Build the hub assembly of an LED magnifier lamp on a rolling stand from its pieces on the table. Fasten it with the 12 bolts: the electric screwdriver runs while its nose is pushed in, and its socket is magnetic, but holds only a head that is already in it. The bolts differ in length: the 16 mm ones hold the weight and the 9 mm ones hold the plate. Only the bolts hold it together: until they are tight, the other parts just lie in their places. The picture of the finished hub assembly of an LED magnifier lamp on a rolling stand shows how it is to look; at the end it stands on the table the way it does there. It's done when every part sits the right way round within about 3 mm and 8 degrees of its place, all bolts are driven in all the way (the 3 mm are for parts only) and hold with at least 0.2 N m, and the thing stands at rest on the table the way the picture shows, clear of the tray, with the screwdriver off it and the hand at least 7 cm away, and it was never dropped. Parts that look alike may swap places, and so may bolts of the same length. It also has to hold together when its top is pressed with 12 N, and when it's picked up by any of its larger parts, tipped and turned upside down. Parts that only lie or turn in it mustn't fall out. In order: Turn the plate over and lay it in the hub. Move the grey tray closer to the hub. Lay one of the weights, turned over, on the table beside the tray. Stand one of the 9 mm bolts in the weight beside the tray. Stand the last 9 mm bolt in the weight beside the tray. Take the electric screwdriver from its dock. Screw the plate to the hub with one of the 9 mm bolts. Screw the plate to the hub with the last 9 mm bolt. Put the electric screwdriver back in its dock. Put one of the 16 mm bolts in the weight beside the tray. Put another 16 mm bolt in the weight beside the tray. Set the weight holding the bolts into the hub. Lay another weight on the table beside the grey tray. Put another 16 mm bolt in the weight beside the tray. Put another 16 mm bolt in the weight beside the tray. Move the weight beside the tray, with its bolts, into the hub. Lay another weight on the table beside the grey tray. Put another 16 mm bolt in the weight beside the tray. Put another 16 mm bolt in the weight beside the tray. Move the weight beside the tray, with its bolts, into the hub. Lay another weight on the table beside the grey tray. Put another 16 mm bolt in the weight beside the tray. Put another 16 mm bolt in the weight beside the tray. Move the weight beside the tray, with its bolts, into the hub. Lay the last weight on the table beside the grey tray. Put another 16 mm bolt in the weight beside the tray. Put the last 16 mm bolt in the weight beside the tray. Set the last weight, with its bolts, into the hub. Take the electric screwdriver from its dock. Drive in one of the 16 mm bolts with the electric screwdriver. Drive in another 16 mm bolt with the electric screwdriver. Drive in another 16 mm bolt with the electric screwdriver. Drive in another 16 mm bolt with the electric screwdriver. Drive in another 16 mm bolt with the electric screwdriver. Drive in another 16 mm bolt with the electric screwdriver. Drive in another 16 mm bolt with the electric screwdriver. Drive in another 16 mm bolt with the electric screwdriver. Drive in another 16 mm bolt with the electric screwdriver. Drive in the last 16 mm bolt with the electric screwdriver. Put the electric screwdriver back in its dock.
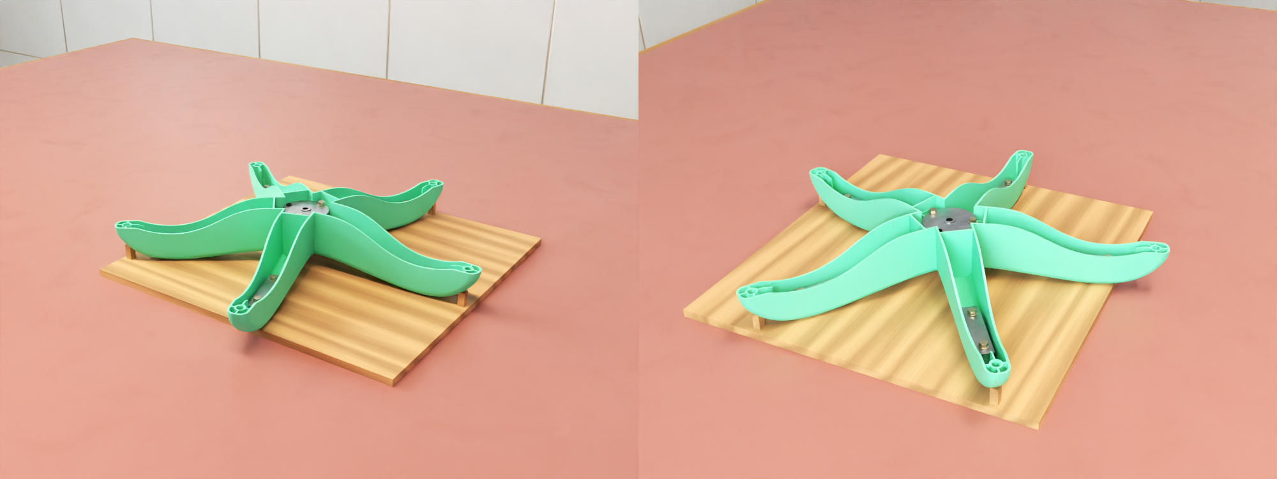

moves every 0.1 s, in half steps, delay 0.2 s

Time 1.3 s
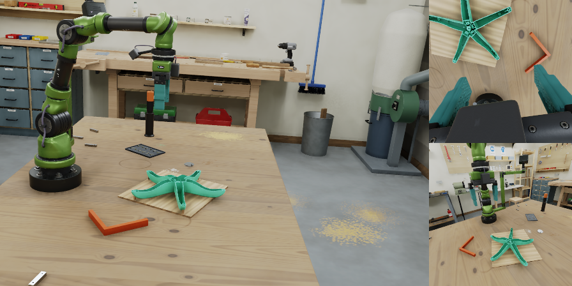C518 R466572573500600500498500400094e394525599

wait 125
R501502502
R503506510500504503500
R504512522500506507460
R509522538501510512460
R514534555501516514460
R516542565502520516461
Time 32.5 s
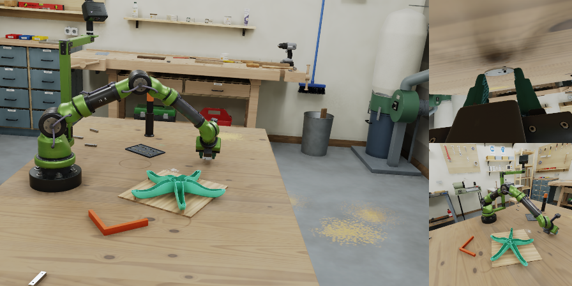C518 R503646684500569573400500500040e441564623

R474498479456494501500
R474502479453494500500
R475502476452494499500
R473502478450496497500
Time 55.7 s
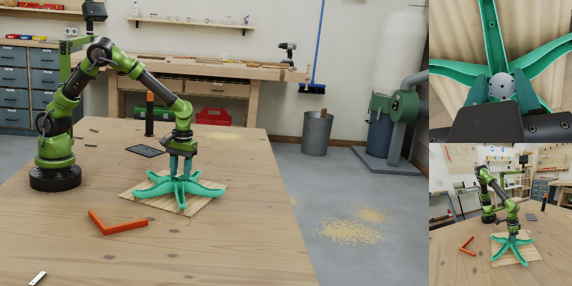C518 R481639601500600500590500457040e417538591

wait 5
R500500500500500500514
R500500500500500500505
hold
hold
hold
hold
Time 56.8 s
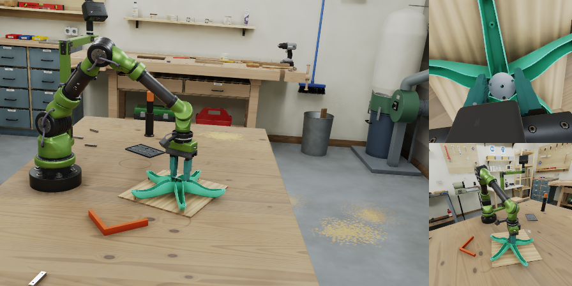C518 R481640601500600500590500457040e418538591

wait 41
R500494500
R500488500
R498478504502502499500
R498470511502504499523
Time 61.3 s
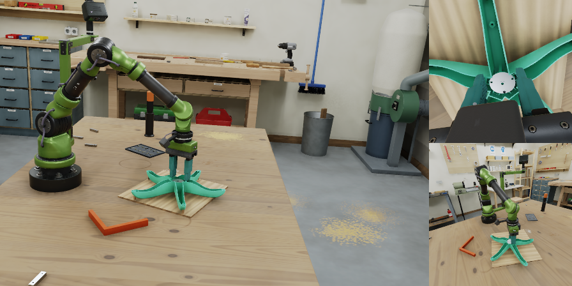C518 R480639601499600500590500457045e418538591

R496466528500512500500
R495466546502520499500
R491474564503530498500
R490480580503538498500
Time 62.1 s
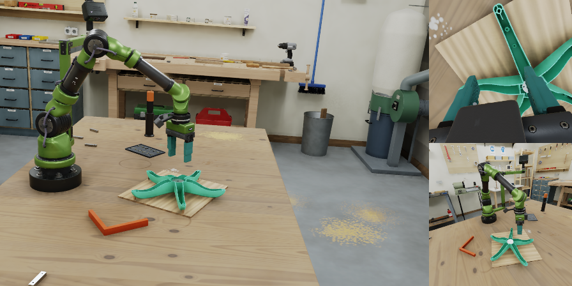C518 R478628621503600502572500431068e412532600

R476498588502544496500
R475500586504544495500
R468500584504544495500
R462502583502544496500
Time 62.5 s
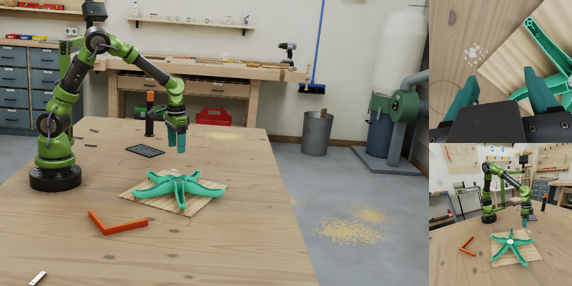C518 R473627641507600503545499411068e409531609

R457504580502546496500
R455508576501546494500
R449510576501544494500
R445514574501544494500
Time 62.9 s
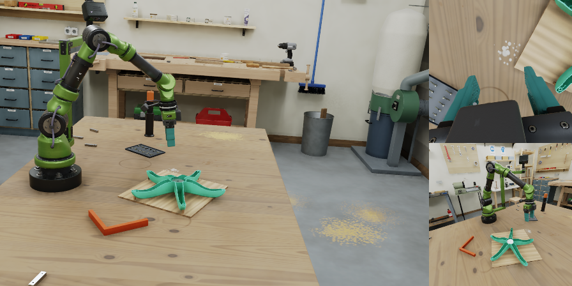C518 R465628659511599501513500401068e407530617

R447514572499544496500
R448514571499544496500
R451518572499542496500
R455520574499540496500
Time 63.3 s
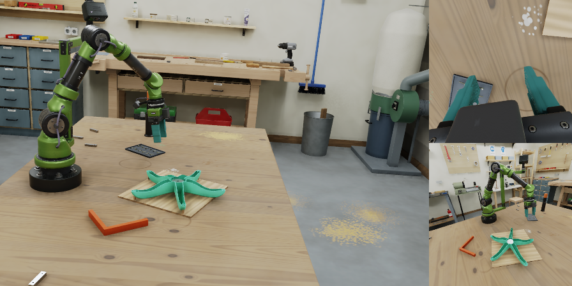C518 R452631678516599496475500403068e404532630

R457522572499538496500
R460522570499536496500
R466524558500528497500
R475524544499520498500
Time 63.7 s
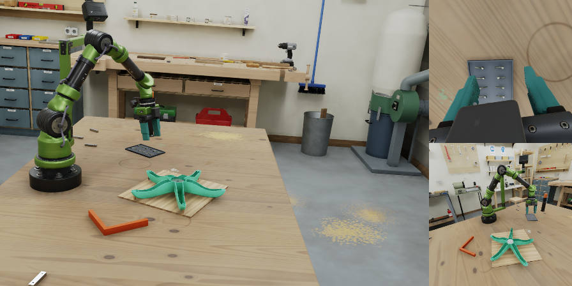C518 R443635692517598490450500413068e404536640

R488518527500512500500
R494512512500506500500
R498508504
hold
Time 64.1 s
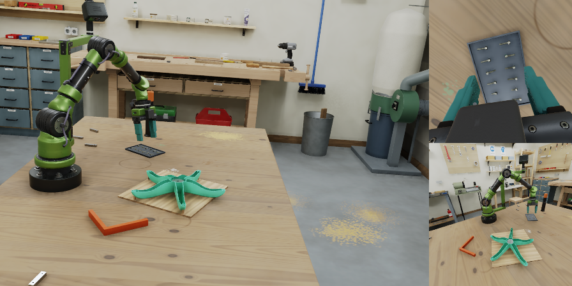C518 R438640702516598487436500423068e403542650

R500500500
hold
hold
hold
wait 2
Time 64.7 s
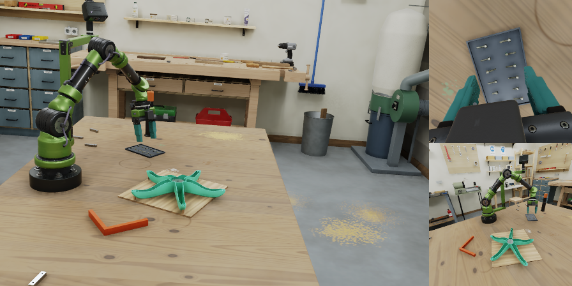C518 R438641703516598486436500423068e403542650

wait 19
R500506500500498500500
R500516500500496500500
R500528500500494500500
R498538501500492500500
R498536501500494500500e514514509
R500530500
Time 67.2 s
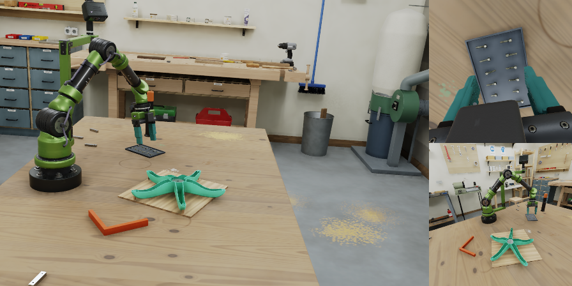C518 R438644703517598487438500421068e404543651

R501522502
R498516501
R500510500
R500508500
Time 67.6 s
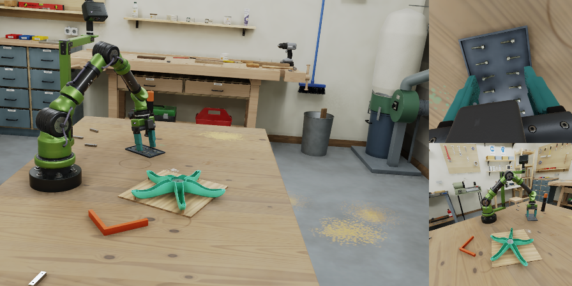C518 R437651703517598487440500420068e407547653

R500506500
hold
hold
hold
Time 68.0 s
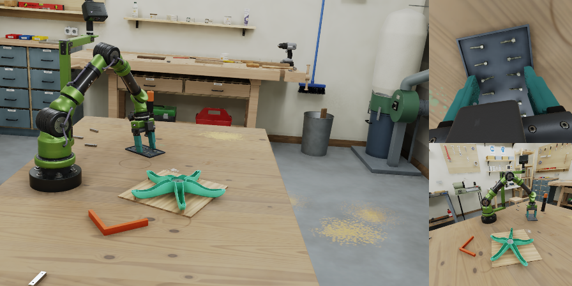C518 R437653703517598487440500420068e407547653

hold
hold
R500502500500500500511
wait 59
R500500500
R500496500
R500488500
R500480500500498500500
R503468500502496499500
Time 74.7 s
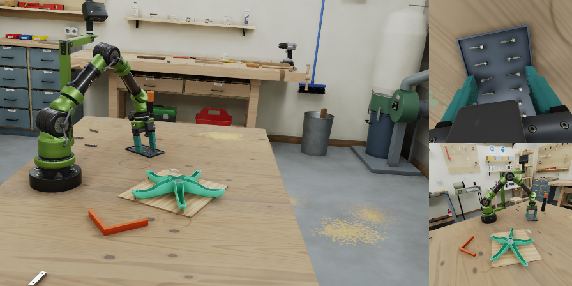C518 R437653703517598487440500420072e407547653

R504464499502494499500
R509466496500486500500
R513472490500478500500
R516480485500472500500
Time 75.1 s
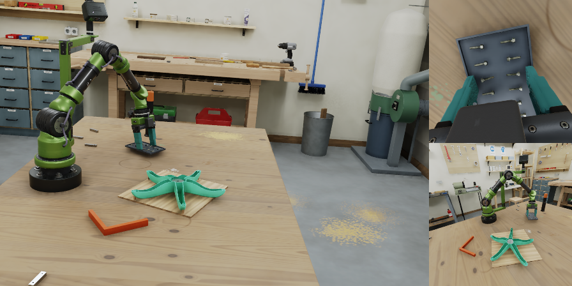C518 R438648702518598488442500418072e406545651

R518486484500466500500
R521490484500464500500
R521492484500464500500
R521494482500464500500
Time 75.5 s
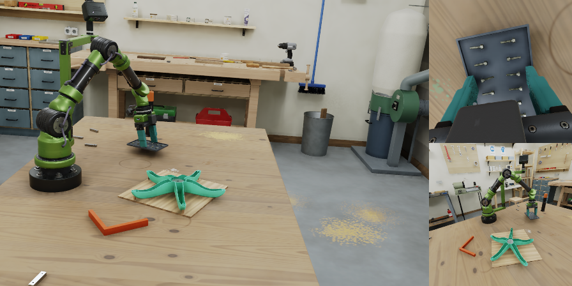C518 R441644699520598492461500408072e406541646

R520496483500464500500
R520496483500464500500
R518496481500464500500
R520498483500466500500
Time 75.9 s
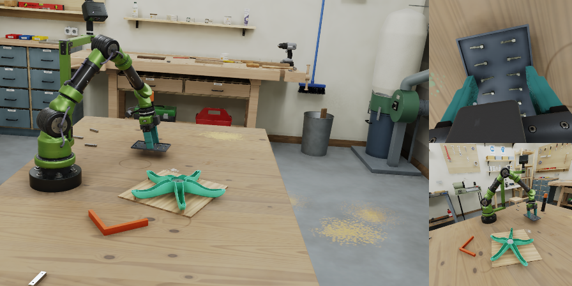C518 R446644696521598498489500401072e409540641

R520502483500468500500
R516506485500470500500
R513512488500476500500
R508516494500484500500
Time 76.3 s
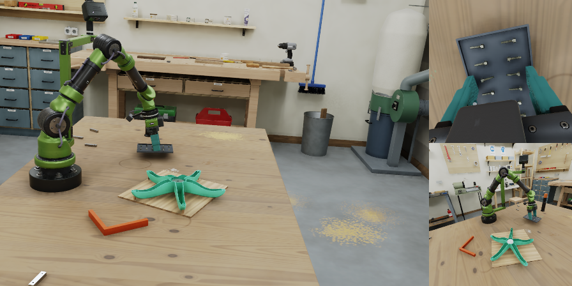C518 R450645692521598504516500401072e412539636

R502518496498492501500
R500518497
R500514500500500500500
R498506501
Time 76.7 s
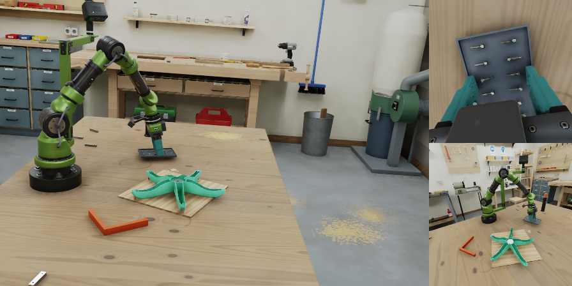C518 R452650690520598506530500405072e415540636

R499502498
R500500500
hold
hold
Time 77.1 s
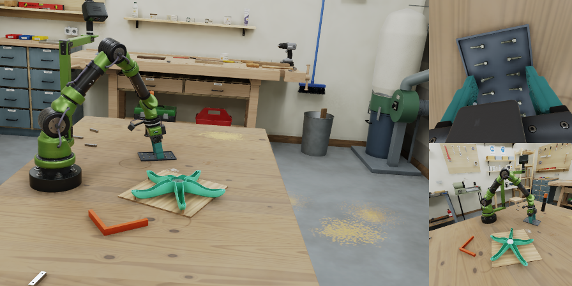C518 R452652690520598506530500405072e416542637

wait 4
R500500500500500500493
hold
hold
R500500500500500500504
R499500498500500500514
hold
hold
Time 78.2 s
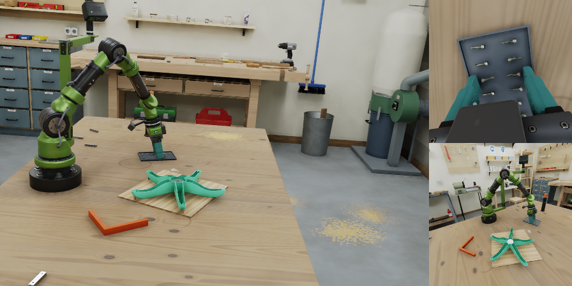C518 R452652690520598506530500405065e416542637

hold
R500502500500500500493
hold
hold
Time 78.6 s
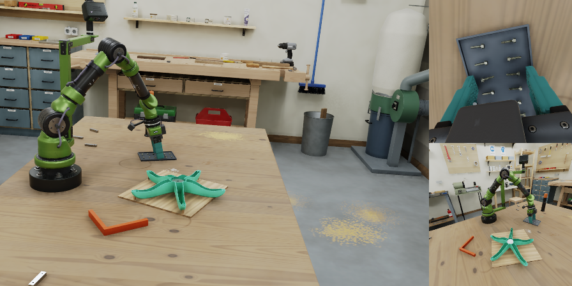C518 R452652690520598506530500405072e415542637

hold
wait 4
R500500500500500500505
hold
hold
